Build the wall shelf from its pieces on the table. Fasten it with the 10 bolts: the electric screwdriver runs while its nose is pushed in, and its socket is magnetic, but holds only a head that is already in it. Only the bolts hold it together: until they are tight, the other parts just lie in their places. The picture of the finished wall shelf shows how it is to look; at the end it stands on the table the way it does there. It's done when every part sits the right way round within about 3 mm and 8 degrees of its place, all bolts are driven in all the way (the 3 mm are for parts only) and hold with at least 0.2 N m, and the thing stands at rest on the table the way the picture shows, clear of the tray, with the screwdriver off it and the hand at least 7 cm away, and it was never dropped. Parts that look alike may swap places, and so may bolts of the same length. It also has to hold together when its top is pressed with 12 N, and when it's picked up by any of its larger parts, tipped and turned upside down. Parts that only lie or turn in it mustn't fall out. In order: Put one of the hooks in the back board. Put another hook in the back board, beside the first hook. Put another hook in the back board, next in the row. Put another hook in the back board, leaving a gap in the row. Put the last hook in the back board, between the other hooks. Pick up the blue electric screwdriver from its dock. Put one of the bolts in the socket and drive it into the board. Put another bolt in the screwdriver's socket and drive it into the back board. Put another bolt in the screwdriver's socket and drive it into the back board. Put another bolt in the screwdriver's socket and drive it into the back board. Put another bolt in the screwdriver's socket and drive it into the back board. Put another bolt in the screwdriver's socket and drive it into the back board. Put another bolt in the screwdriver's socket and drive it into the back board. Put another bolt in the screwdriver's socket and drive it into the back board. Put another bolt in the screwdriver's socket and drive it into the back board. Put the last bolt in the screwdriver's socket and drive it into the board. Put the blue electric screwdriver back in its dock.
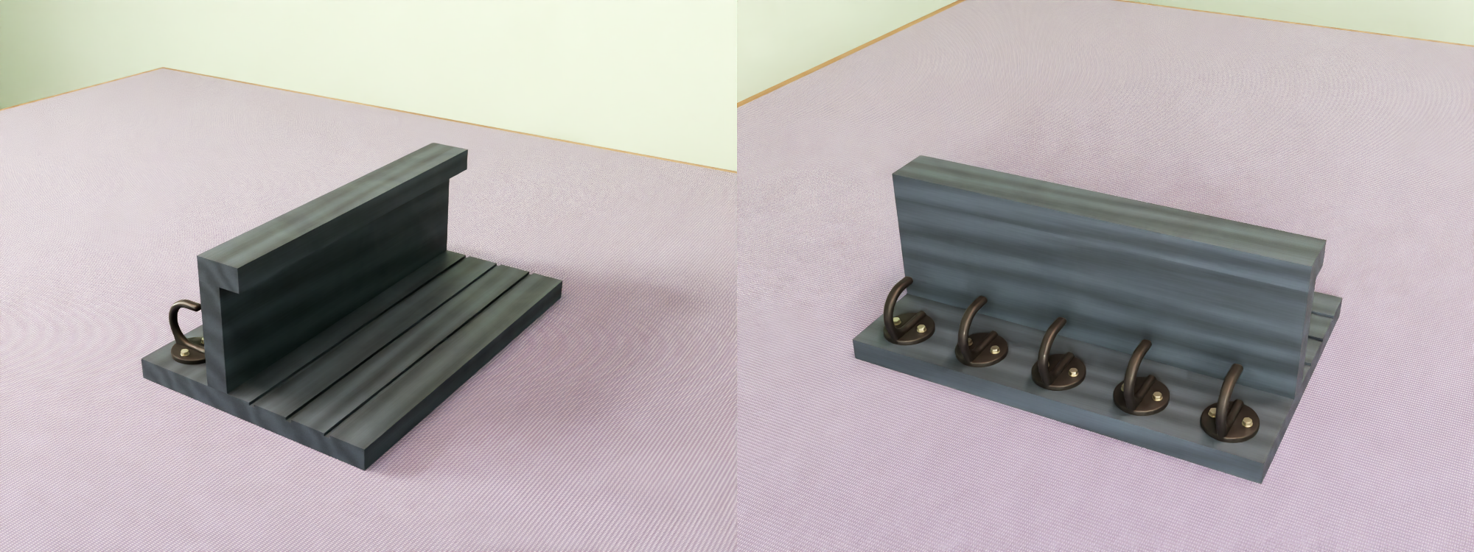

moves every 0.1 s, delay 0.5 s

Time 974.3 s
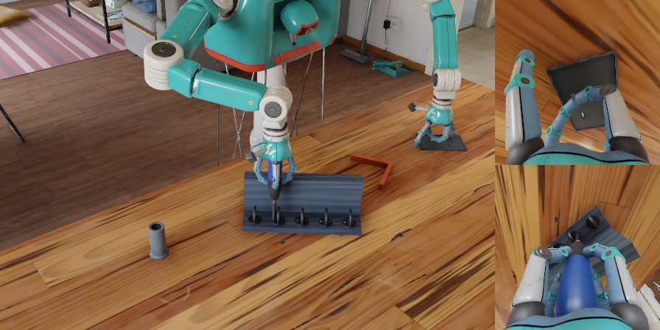C533 R515701538501600499498501600028t500480623i520500622m500521623r478500622e448634562 L651734643500600501455499590000t500506611i580500620m500494611r421500620e645628692

Ri459502466m502457463r540502468
Ri459502466m502457463r540502468 Li501500499
Ri459502466m502457463r540502468
Ri459502466m502457463r540502468 Li501500499
Ri459502466m502457463r540502468
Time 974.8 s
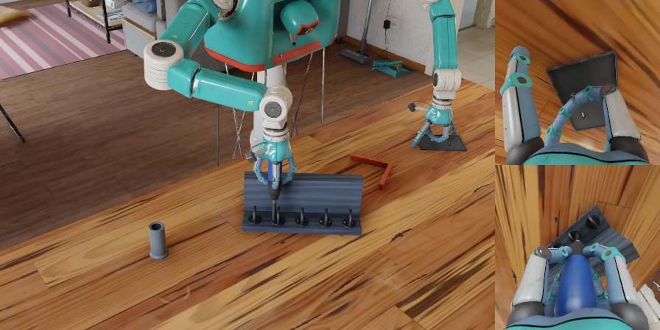C533 R515701538501600499498501600028t500480623i520500622m500521623r478500622e448634562 L651734643500600501455499590000t500506611i584500617m500494611r416500617e645628692

Ri459502466m502457463r540502468
Ri459502466m502457463r540502468 Li501500500r499500499
Ri459502466m502457463r540502468
Ri459502466m502457463r540502468
Ri459502466m502457463r540502468
Ri459502466m502457463r540502468
Ri459502466m502457463r540502468
Ri459502466m502457463r540502468
Ri459502466m502457463r540502468
Ri459502466m502457463r540502468
Ri459502466m502457463r540502468
Ri459502466m502457463r540502468
Ri459502466m502457463r540502468
Ri459502466m502457463r540502468
Ri459502466m502457463r540502468
Ri459502466m502457463r540502468
Ri459502466m502457463r540502468
Ri459502466m502457463r540502468
Ri459502466m502457463r540502468
Ri459502466m502457463r540502468
Ri459502466m502457463r540502468
Ri459502466m502457463r540502468
Ri459502466m502457463r540502468
Ri459502466m502457463r540502468 Lt500498498
Ri459502466m502457463r540502468
Ri459502466m502457463r540502468
Ri459502466m502457463r540502468
Ri459502466m502457463r540502468
Ri459502466m502457463r540502468
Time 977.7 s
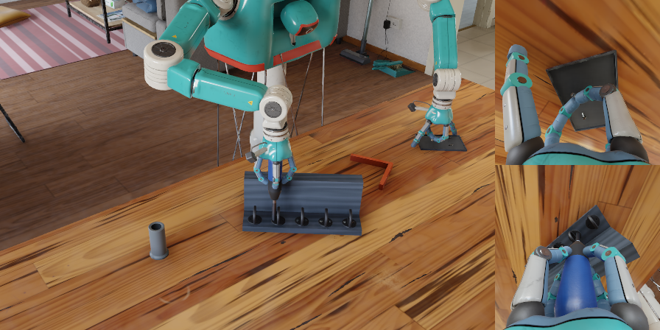C533 R515701538501600499498501600028t500480623i520500622m500521623r478500622e448634562 L651734643500600501455499590000t500506611i587500616m500494611r413500616e645628692

Ri459502466m502457463r540502468
Ri459502466m502457463r540502468
Ri459502466m502457463r540502468
Ri459502466m502457463r540502468
Ri459502466m502457463r540502468
Ri459502466m502457463r540502468
Ri459502466m502457463r540502468
Ri459502466m502457463r540502468
Ri459502466m502457463r540502468
Ri459502466m502457463r540502468
Ri459502466m502457463r540502468
Ri459502466m502457463r540502468
Ri459502466m502457463r540502468
Ri459502466m502457463r540502468
Ri459502466m502457463r540502468
Ri459502466m502457463r540502468
Ri459502466m502457463r540502468
Ri459502466m502457463r540502468
Ri459502466m502457463r540502468
Ri459502466m502457463r540502468
Ri459502466m502457463r540502468
Ri459502466m502457463r540502468
Ri459502466m502457463r540502468
Ri459502466m502457463r540502468
Ri459502466m502457463r540502468
Ri459502466m502457463r540502468
Ri459502466m502457463r540502468
Ri459502466m502457463r540502468
Ri459502466m502457463r540502468
Ri459502466m502457463r540502468
Ri459502466m502457463r540502468
Ri459502466m502457463r540502468
Ri459502466m502457463r540502468
Ri459502466m502457463r540502468
Ri459502466m502457463r540502468
Ri459502466m502457463r540502468
Ri459502466m502457463r540502468
Ri459502466m502457463r540502468
Ri459502466m502457463r540502468
Ri459502466m502457463r540502468
Ri459502466m502457463r540502468
Ri459502466m502457463r540502468
Ri459502466m502457463r540502468
Ri459502466m502457463r540502468
Ri459502466m502457463r540502468
Ri459502466m502457463r540502468
Ri459502466m502457463r540502468
Ri459502466m502457463r540502468
Ri459502466m502457463r540502468
Ri459502466m502457463r540502468
Ri459502466m502457463r540502468
Ri459502466m502457463r540502468
Ri459502466m502457463r540502468
Ri459502466m502457463r540502468
Ri459502466m502457463r540502468
Ri459502466m502457463r540502468
Ri459502466m502457463r540502468
Ri459502466m502457463r540502468
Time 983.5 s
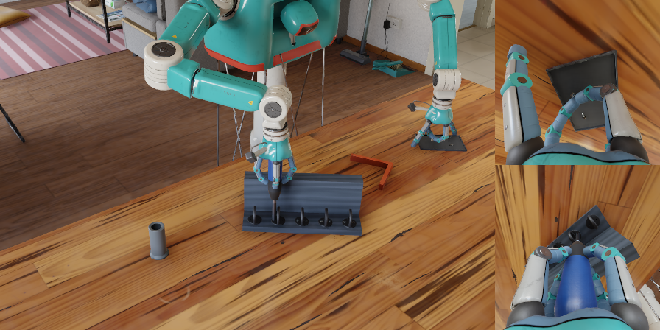C533 R515701538501600499498501600028t500480623i520500622m500521623r478500622e448634562 L651734643500600501455499590000t500506611i587500616m500494611r413500616e645628692

Ri459502466m502457463r540502468
Ri459502466m502457463r540502468
Ri459502466m502457463r540502468
Ri459502466m502457463r540502468
Ri459502466m502457463r540502468
Ri459502466m502457463r540502468
Ri459502466m502457463r540502468
Ri459502466m502457463r540502468
Ri459502466m502457463r540502468
Ri459502466m502457463r540502468
Ri459502466m502457463r540502468
Ri459502466m502457463r540502468
Ri459502466m502457463r540502468
Ri459502466m502457463r540502468 L500497500
R499496500i459502466m502457463r540502468 L500490500
R499490500i459502466m502457463r540502468 L499482499
R498482499i459502466m502457463r540502468 L490478494497498501500t500498499
R497473499i459502466m502457463r540502468 L477479490494495503500
R496467500i459502466m502457463r540502468 L468482486491492505500
R497461500i459502466m502457463r540502468 L461486483490491507500e499487497
R499456500i459502466m502457463r540502468 L458487481489491508500
R500454500i459502466m502457463r540502468 L458487479489491508500
R504460503503500498500i459502466m502457463r540502468 L457488478489491508500
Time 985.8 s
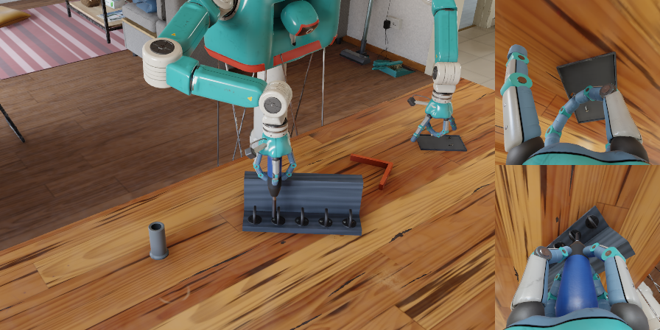C533 R514697537500600500498500600028t500480623i520500622m500521623r478500622e447633562 L648727641499600498453501588000t500506611i586500616m500494611r413500616e646623693

R509468508507501496500i459502466m502457463r540502468 L457487477489491508500
R516480514512501494500i459502466m502457463r540502468 L458488479489491509500
R524490519517501492500i459502466m502457463r540502468 L458489480489491510500
R531498521521501490500i459502466m502457463r540502468 L458488481490491510500
R534503522523502489500i459502466m502457463r540502468 L458487482491492511500
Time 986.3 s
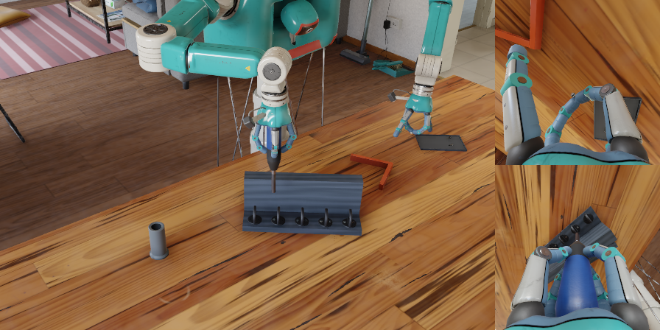C533 R514675537501600500498500600028t500480623i520500622m500521623r478500622e445623562 L626720630488597478438510578000t500506611i586500616m500494611r413500616e645616691

R534506523524502489500i459502466m502457463r540502468 L460487480490492511500
R534507524524502489500i459502466m502457463r540502468 L462487479490492511500
R533506524523502490500i459502466m502457463r540502468 L462487479490492511500
R530506523521501491500i459502466m502457463r540502468 L461487478490492511500
R525506521516501492500i459502466m502457463r540502468 L463488480491493511500e487537499
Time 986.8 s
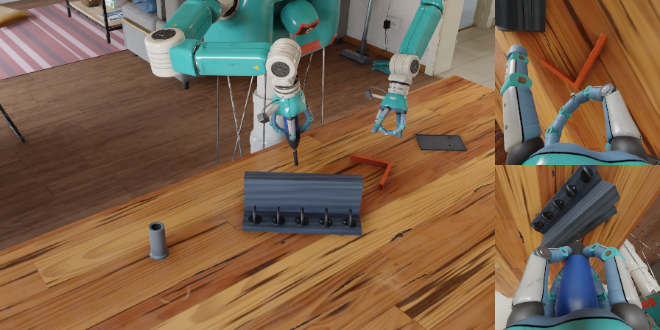C533 R527670547516594530497470595028t500480623i520500622m500521623r478500622e451625560 L602714617477587457424512564000t500506611i586500616m500494611r413500616e643618687

R520506519511501494500i459502466m502457463r540502468e513515503 L466489483492495510500
R516505518507500497500i459502466m502457463r540502468 L472491487494496508500
R512504518503500499500i459502466m502457462r540502468 L479493491496497506500
R508504516i459502466m502457462r540502468 L488496496497498504500
R505502513i459502466m502457463r540502468 L495497499t500497498
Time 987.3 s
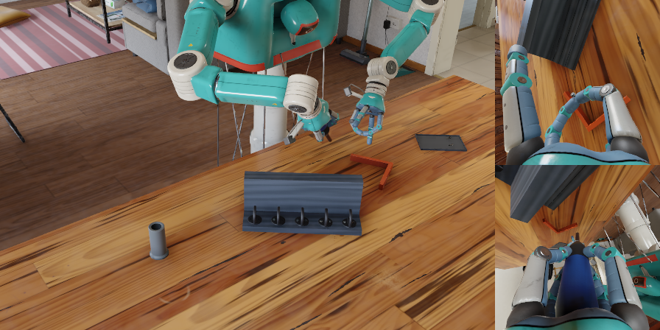C533 R545674560533569565491434575028t500480623i520500622m500521623r478500622e464640560 L581708605468572438414505551000t500505611i586500616m500494611r413500616e640639690

R503501509500500499500i459502466m502457463r540502468
R502501506i459502466m502457462r540502468
R502501505i459502466m502457462r540502468 Lt500498498
R501500504i459502466m502457463r540502468
R500499503i459502466m502457463r540502468
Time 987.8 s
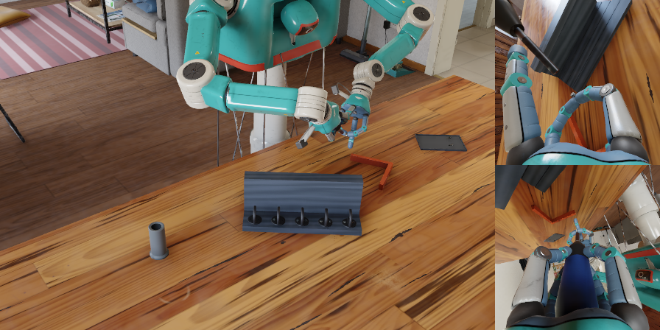C533 R553678569536562570489428569028t500480623i520500622m500521623r479500622e468646562 L570705599464562431411498545000t500505611i586500616m500494611r413500616e634651689

Ri459502466m502457462r540502468
Ri459502466m502457462r540502468
Ri459502466m502457463r540502468
Ri459502466m502457463r540502468
Ri459502466m502457462r540502468
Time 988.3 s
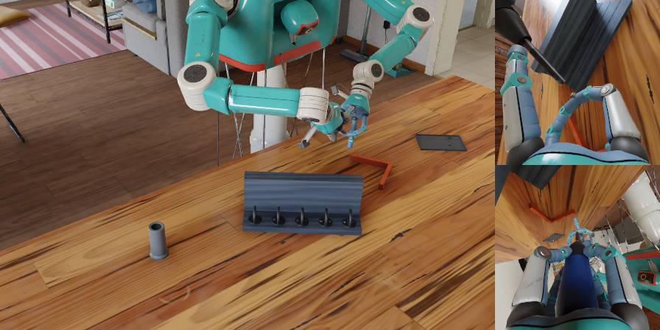C533 R554680571536561570488428569028t500480623i520500622m500521623r479500622e469648563 L569705599464562431411499545000t500505611i586500616m500494611r413500616e634652690

Ri459502466m502457462r540502468
Ri459502466m502457463r540502468
Ri459502466m502457463r540502468
Ri459502466m502457462r540502468
Ri459502466m502457462r540502468
Ri459502466m502457463r540502468
Ri459502466m502457463r540502468
Ri459502466m502457462r540502468
Ri459502466m502457462r540502468
Ri459502466m502457462r540502468
Ri459502466m502457463r540502468
Ri459502466m502457463r540502468
Ri459502466m502457462r540502468
Ri459502466m502457462r540502468
Ri459502466m502457462r540502468
Ri459502466m502457463r540502468
Ri459502466m502457463r540502468
Ri459502466m502457462r540502468
Ri459502466m502457462r540502468
Ri459502466m502457462r540502468
Ri459502466m502457463r540502468
Ri459502466m502457463r540502468
Ri459502466m502457462r540502468
Ri459502466m502457462r540502468
Ri459502466m502457462r540502468
Ri459502466m502457463r540502468
Ri459502466m502457463r540502468
Ri459502466m502457462r540502468
Ri459502466m502457462r540502468
Ri459502466m502457462r540502468
Ri459502466m502457463r540502468
Ri459502466m502457463r540502468
Ri459502466m502457462r540502468
Ri459502466m502457462r540502468
R500497501i459502466m502457462r540502468
R501497501i459502466m502457463r540502468
R501498502i459502466m502457463r540502468
R501499504i459502466m502457462r540502468
R501501505i459502466m502457462r540502468
R501501505i459502466m502457462r540502468
R501500504i459502466m502457463r540502468
R501500503i459502466m502457463r540502468
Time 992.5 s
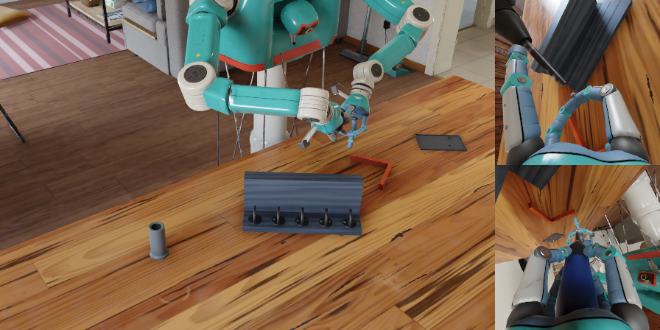C533 R555680572536561570488428569028t500480623i520500622m500521623r479500622e469648563 L569705599464562431411499545000t500505611i586500616m500494611r413500616e634652690

R501500502i459502466m502457462r540502468
R501500503i459502466m502457462r540502468
R501500503i459502466m502457462r540502468
R501499503i459502466m502457463r540502468
R500498503500501502500i459502466m502457463r540502468
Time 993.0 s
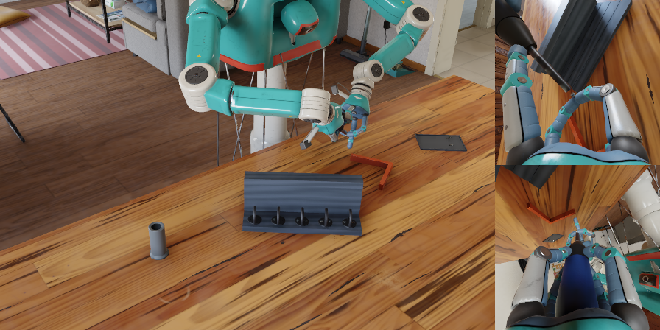C533 R556681574536561570488428568028t500480623i520500622m500521623r479500622e469649563 L569705599464562431411499545000t500505611i586500616m500494611r413500616e634652690

R500498503503505507500i459502466m502457463r540502468
R499498501506510511500i459502466m502457462r540502468
R499498501507512513500i459502466m502457462r540502468
R499498501507512513500i459502466m502457463r540502468
R500497502506512513500i459502466m502457463r540502468e499493497 Lt500498499
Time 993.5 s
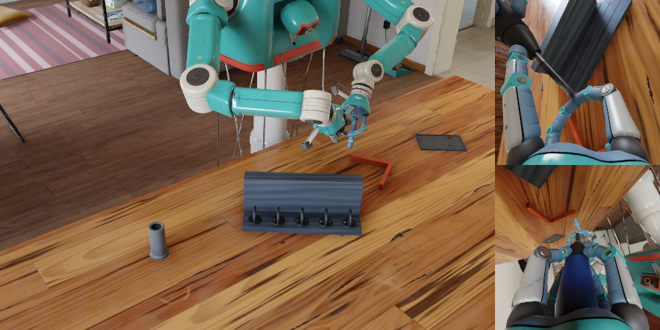C533 R557683575536561570488428569028t500480623i520500622m500521623r479500622e470650564 L569705599464562431411499545000t500505611i586500616m500494611r413500616e634652690

R500497502506512514500i459502466m502457463r540502468
R499497501507512514500i459502466m502457462r540502468
R499498501507511513500i459502466m502457462r540502468
R500497500507511513500i459502466m502457462r540502468
R500496501507512513500i459502466m502457462r540502468
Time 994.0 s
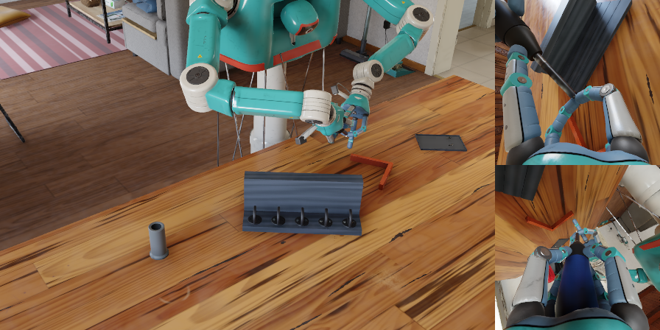C533 R557683575536561570514422561028t500480623i520500622m500521623r478500622e470649563 L569705599464562431411499545000t500505611i586500616m500494611r413500616e634652690

R499496501507512513500i459502466m502457462r540502468 Lm500504497
R499497501507512513500i459502466m502457462r540502468
R499497501507512513500i459502466m502457462r540502468
R499496501507511513500i459502466m502457462r540502468
R499496501507511513500i459502466m502457462r540502468
